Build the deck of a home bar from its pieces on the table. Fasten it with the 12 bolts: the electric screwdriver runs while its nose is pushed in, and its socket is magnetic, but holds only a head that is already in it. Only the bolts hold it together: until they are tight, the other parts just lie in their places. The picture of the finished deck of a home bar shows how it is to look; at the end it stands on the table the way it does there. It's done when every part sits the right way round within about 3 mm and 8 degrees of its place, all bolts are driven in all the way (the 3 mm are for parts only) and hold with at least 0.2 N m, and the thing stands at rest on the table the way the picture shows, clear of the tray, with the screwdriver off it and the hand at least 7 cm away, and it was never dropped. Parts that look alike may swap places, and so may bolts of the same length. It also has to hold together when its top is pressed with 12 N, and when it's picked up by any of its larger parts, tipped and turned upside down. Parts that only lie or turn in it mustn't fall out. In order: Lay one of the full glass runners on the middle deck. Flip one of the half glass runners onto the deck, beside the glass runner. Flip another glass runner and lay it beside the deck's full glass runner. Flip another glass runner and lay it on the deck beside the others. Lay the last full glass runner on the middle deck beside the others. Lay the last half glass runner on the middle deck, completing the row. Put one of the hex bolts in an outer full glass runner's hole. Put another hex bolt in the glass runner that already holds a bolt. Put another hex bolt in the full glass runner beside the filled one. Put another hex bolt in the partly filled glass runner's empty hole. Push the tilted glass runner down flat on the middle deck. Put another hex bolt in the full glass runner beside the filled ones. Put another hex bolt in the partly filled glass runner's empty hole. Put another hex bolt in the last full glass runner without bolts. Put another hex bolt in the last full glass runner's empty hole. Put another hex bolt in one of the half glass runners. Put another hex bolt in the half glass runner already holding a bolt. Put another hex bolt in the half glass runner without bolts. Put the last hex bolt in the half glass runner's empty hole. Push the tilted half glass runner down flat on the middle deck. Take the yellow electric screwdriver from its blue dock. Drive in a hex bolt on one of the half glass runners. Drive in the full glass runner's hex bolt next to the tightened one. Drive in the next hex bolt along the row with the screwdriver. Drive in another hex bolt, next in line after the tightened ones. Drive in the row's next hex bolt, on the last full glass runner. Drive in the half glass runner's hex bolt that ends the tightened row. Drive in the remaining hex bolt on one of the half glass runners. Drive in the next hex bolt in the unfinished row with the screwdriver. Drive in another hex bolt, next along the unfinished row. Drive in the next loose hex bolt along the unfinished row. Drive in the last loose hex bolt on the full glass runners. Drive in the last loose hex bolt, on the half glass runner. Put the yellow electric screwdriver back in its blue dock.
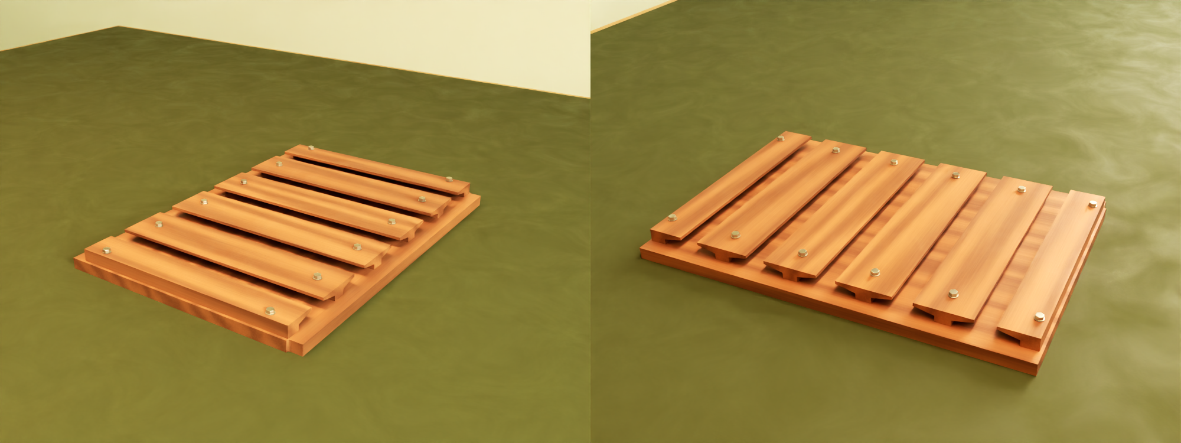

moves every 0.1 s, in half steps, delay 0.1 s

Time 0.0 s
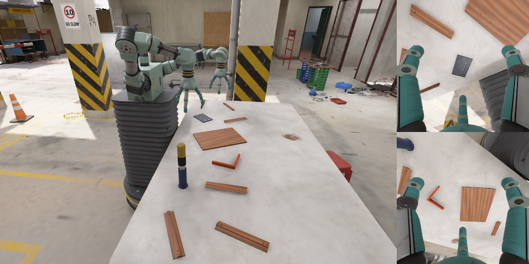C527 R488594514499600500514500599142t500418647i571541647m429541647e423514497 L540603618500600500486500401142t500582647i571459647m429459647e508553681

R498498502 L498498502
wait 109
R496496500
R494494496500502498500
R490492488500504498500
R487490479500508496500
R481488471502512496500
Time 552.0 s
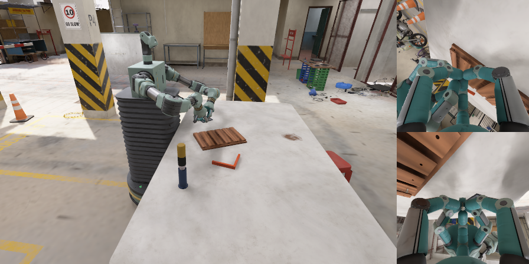C527 R511652592525582551440471575011t500486632i511506632m488507632e467590499 L511654593467566433529575559000t500508631i507497631m493496631e503624696

hold
Rt500504498i495497497m505497497
Rt500502500i497499499m503499499
Rt500499501i499501501m500500501
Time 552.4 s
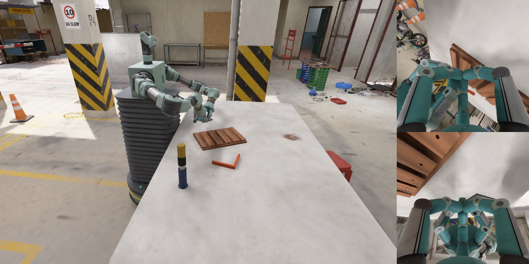C527 R511652592525582551440471575001t500491629i507503629m493504629e467590499 L511654593467566433529575559000t500508631i507497631m493496631e503624696

hold
Rt500500501i498500500m501499500
hold
hold
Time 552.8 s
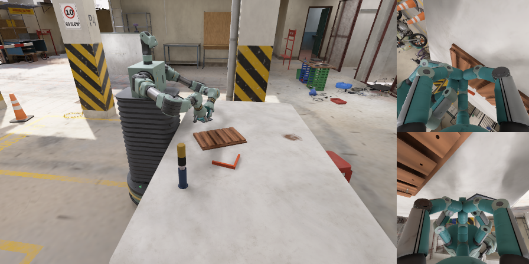C527 R511652592525582551440471575001t500490631i507504630m492504630e467590499 L511654593467566433529575559000t500508631i507497631m493496631e503624696

Rt500502500m502499500
Rm503499499
Ri498499499
hold
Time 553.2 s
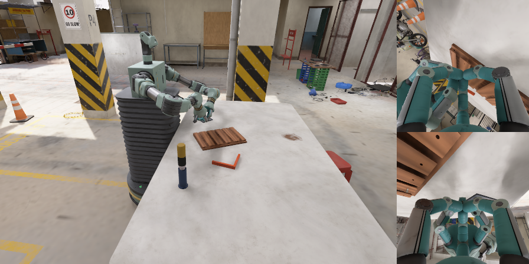C527 R511652592525582551440471575001t500491631i507504630m492504631e467590499 L511654593467566433529575559000t500508631i507497631m493496631e503624696

hold
Ri497499499
hold
hold
Rm503498498
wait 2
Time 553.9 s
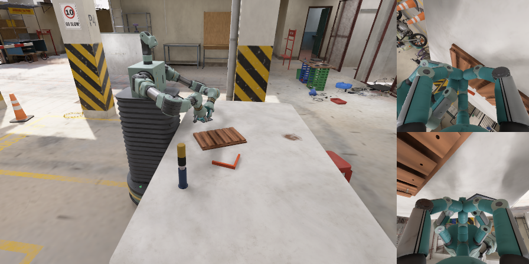C527 R511652592525582551440471575001t500491631i506504631m492504631e467590499 L511654593467566433529575559000t500509631i507497631m493496631e503624696

hold
Rt500502499
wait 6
Rm504499498
hold
hold
hold
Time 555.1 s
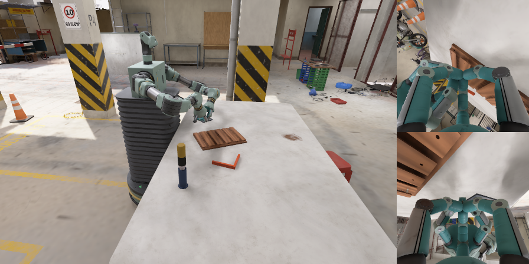C527 R511652592525582551440471575001t500491631i506504631m492505631e467590499 L511654593467566433529575559000t500509631i507497631m493496631e503624696

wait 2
Lt500498499i498501499m502501499
Lt500499500i499500500m501500500
Lt500501500i501499500m499499500
Lt500502500i502499500m498499500
hold
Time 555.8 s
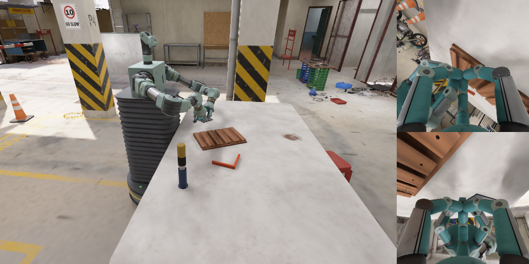C527 R511652592525582551440471575001t500491631i506504631m493505631e467590499 L511654593467566433529575559001t500509632i508496632m493496632e503624696

hold
hold
L498498502
L498500504t500502500i502498500m498499500
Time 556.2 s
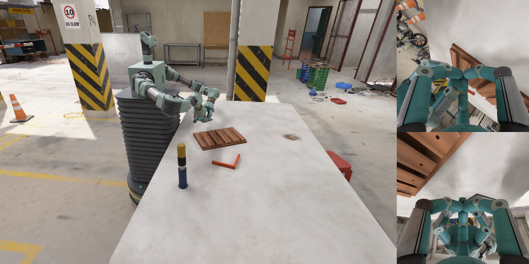C527 R511652592525582551440471575001t500491631i507504631m493505631e467590499 L511654593467566433529575559005t500511632i509496631m491496631e503624696

R498496502i497500498 L500502506
R498494502 L502504508
R496492500 L502506508t500501500m499499500
R496488498 L504506510i501499501m499499501
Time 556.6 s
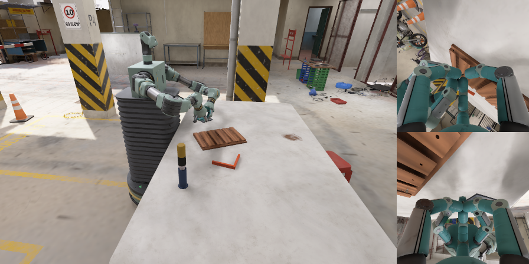C527 R511651592525582551440471575001t500492631i507504631m493505631e467590499 L511655593467566433529575559009t500513632i511494631m489495631e503624697

R494484494 L505502516t500501501m499499501
R492480492t500501500 L507496522500502498500m499499501
R492482492 L505494530504506494500
R496486494498500500500i496500498 L501496538508512488500
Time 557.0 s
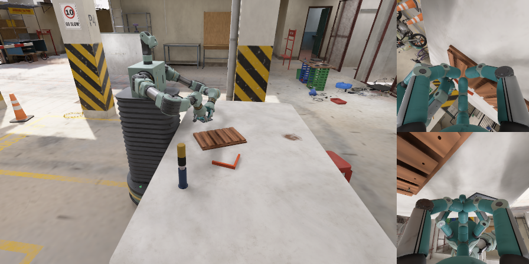C527 R510650591525582551440471575001t500492631i507504631m493505631e466589499 L512656595467566433529575559011t500514633i512494632m488494632e502624698

R502490492 L496500552519520481500
R510492488496500502500 L493504570527530471500
R519494483494500502500 L491504592537540461500
R525494477492500504500m504498497 L490504610544548456500
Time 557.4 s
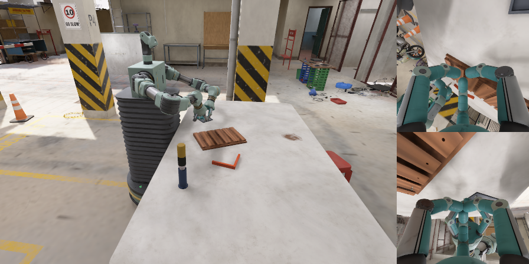C527 R511648589525583550441472575001t500492631i507504631m493505631e465588498 L512656603468575443543565562011t500514633i512494632m488494632e504619701

R531496471490500506500 L489504622548552452500
R539498465486500505500 L489506628550554450500
R550498460484500507500 L487510626550554450500
R556498456482500507500 L488512618548552452500
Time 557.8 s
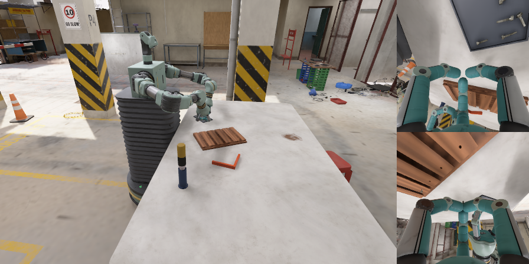C527 R517648584522587545441475577001t500492631i507504631m493505631e467584499 L511658624480595475576531557011t500514633i512494632m488494632e508602708

R562500450480502509500 L490518602542544458500
R568504449480502509500 L493522582533536467500
R570506447478500509500e541474536 L496530558523524477500
R572508447478500509500 L497532536515516487500
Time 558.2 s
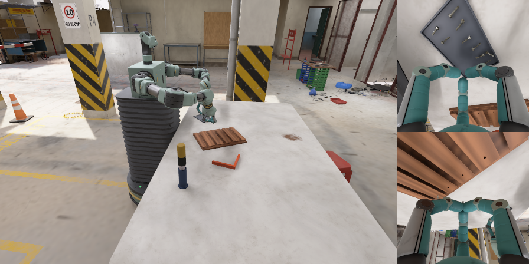C527 R526649577518591537443479579001t500492631i507504631m493505631e470582501 L510661638495600495589507544011t500514633i512494632m488494632e509595710

R572506447478500511500 L497534520
R572506445478500511500 L496530508504504496500
R572504445478500511500 L498524504
R572504445478500509500 L498516502
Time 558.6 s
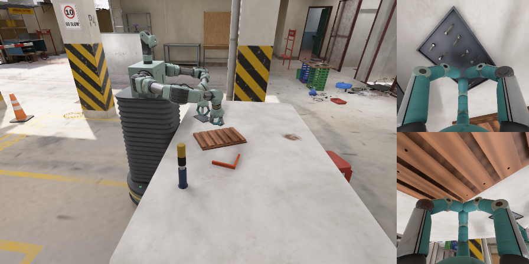C527 R537651568512596526443485581001t500492631i507504631m493505631e476578507 L510667641500600499592501540011t500514633i512494632m488494632e509595711

R572504445478500509500
R572506447478500509500 L498504500
R570508449478500509500 L498500500
R568512451480500509500m504497497
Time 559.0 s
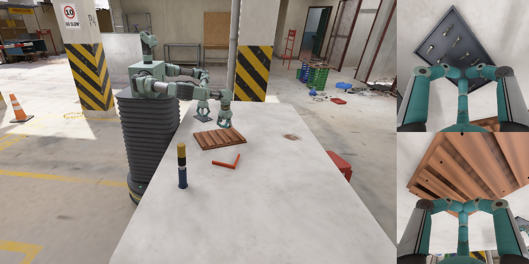C527 R548652559507599515444491582001t500492631i507504631m493505631e483576515 L510668641500600500592500540011t500514633i512494632m488494632e509596710

R562516454480500507500
R556518460482500507500
R545520468484500505500
R537522473488502504500
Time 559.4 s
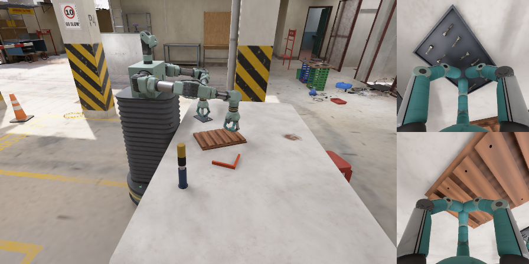C527 R558655552502600506444496583001t500492631i507504631m493505631e490577526 L510669641500600500592500540011t500514633i512494632m488494632e509596710

R529522479490500504500
R521524483
R515520487494500502500
R506518492
